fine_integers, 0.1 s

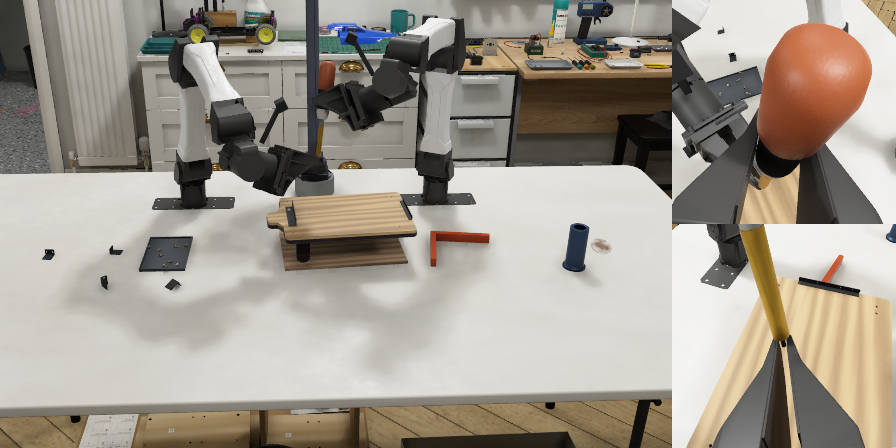R 295 -8 208, -31 86 -41, 88 42 21, 6. L 253 7 326, -22 -87 -44, -88 38 -30, 29. Camera 1876 -40 835, -90 5 -44, 5 100 0
29474,-760,20771,-10040,-18614,-9153,572,25281,703,32596,10326,-19348,10039,2950

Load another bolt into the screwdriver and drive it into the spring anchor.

29418,-736,21036,-9950,-18484,-9217,1637,25289,681,32577,10321,-19338,10031,1915
